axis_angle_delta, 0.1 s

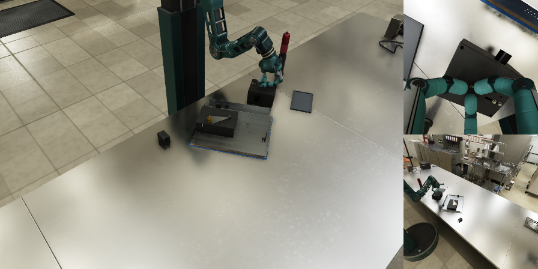R 455 24 82, 0 0 -100, -88 -48 0, 12, tips 0 -14 137, 13 7 137, -13 7 137. Base. Camera 1154 -1002 932, -54 48 -69, 67 74 0

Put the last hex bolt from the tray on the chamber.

position: 0.1 0.0 -1.0; rotation: -0.06 -0.18 -0.98 0.4; gripper: 1.2; thumb: 0.0 0.0 0.0; index: 0.0 0.0 0.0; middle: 0.0 0.0 0.0
base: 0.0 0.0 0.0
